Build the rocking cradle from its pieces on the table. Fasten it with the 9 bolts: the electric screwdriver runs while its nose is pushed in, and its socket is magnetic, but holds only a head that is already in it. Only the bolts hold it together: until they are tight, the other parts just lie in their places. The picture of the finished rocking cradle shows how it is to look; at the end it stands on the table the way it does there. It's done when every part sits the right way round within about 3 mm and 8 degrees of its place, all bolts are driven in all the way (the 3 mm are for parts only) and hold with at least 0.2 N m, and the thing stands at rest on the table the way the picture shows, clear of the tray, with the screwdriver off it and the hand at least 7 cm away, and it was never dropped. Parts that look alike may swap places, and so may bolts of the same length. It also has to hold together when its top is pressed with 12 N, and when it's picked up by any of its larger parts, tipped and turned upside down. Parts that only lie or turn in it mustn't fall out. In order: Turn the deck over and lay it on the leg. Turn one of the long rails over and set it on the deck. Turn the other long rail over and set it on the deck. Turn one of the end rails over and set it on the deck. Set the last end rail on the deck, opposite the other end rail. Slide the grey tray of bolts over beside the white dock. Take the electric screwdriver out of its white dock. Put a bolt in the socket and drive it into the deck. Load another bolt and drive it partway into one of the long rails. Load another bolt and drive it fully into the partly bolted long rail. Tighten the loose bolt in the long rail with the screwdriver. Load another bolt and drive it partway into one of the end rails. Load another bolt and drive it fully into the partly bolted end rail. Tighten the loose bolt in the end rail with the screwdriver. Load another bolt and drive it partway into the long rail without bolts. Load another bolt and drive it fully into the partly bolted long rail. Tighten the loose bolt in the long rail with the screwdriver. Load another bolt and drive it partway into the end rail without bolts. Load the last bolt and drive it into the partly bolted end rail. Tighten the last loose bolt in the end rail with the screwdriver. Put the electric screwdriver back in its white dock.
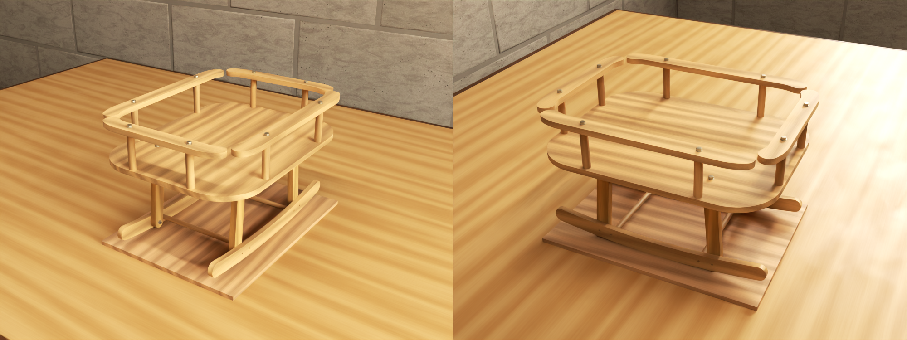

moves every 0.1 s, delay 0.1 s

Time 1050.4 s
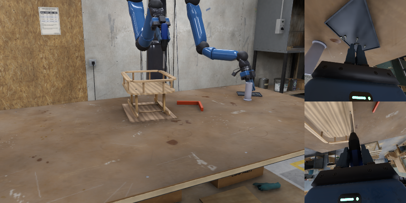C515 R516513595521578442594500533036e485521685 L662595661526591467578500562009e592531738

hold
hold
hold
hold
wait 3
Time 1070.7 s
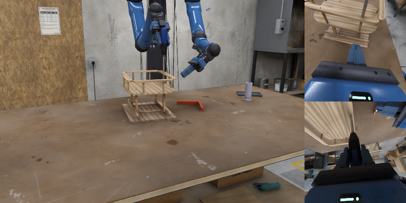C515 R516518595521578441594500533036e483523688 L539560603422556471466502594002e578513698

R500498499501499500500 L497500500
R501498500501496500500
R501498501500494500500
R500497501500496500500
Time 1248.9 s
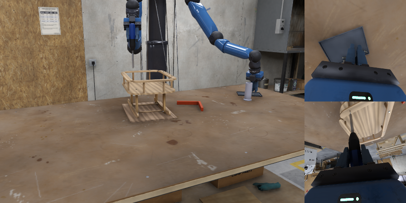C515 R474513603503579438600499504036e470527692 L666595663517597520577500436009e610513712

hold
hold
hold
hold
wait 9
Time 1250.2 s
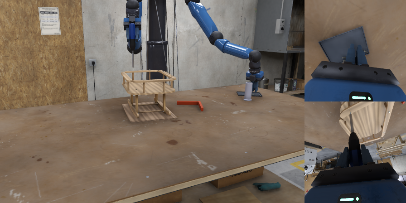C515 R474513603503579438600499504036e470527692 L666595663517597520577500436009e610513712

R500499502 L500502501
R500501502 L499506501
R499501502 L499507501
R499501502 L499506501
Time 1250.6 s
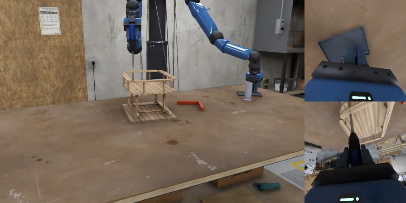C515 R474514604503579438600499504036e470527693 L666597663517597520577500436009e610513711

L499505501
L499505501
R500499501 L499504501
L499502500
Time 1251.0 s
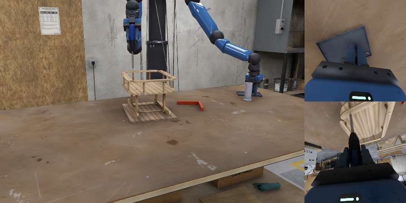C515 R473514604503579438600499504036e470527694 L666600664517597520577500436009e610512711

R500500501 L499501500
L500501501
L500501501
R500500500
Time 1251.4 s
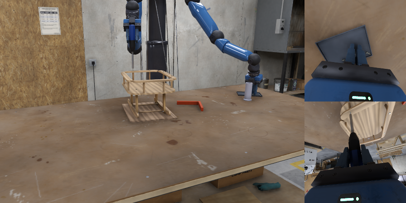C515 R473514604503579438600499504036e470527694 L666600663517597520577500436009e610512710

hold
hold
hold
hold
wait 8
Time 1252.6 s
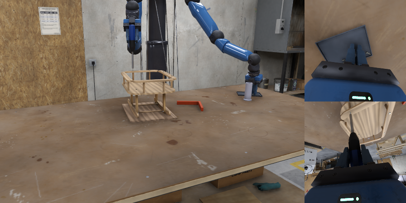C515 R473514604503578438600499504036e470527694 L666600663517597520577500436009e610512710

hold
hold
hold
hold
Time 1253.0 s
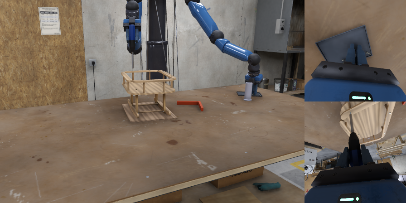C515 R473514604503578438600499504036e470527694 L666600663517597520577500436009e610512710

hold
hold
hold
hold
hold
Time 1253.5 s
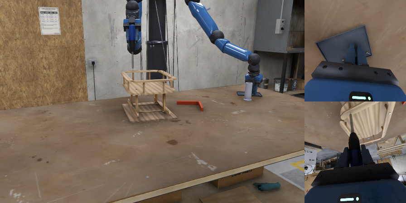C515 R473514604503578438600499504036e470527694 L666600663517597520577500436009e610512710

hold
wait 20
R500499501
R500498501
R500496500
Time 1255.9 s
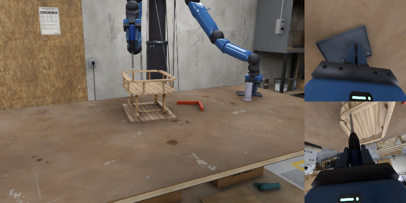C515 R473514604503579438600499504036e470527694 L666600663517597520577500436009e610512710

R501495500
hold
hold
R501499500
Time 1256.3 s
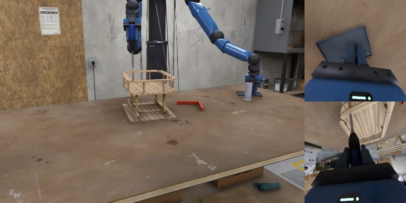C515 R473514604503579438600499504036e470527693 L666600663517597520577500436009e610512710

R501501500
R501502500
R500501501
R500501501
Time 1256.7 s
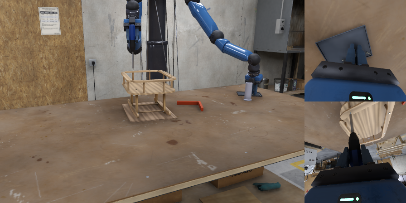C515 R474514604503579438600499504036e470527694 L666600663517597520577500436009e610512710

hold
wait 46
L500501501500500500491
R500500501
hold
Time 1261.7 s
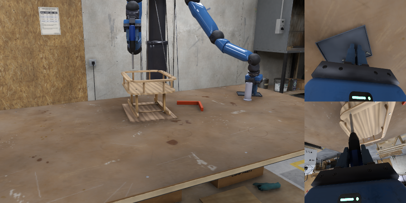C515 R474515604503579438600499504036e470528695 L666600663517597520577500436009e610512710

R500501501
R500501500
R500501499
hold
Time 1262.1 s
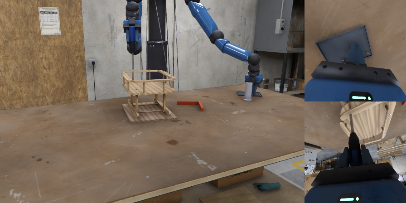C515 R473516604503579438600499504036e470528695 L665600664517597520577500436002e610512710

hold
R500500501
hold
R501501501
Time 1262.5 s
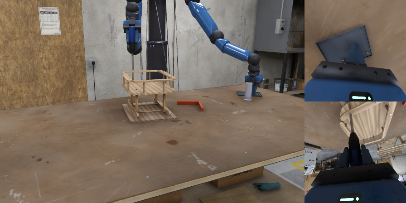C515 R473516604503578438600499504036e470528695 L665600664517597520577500436002e610512710

hold
hold
hold
hold
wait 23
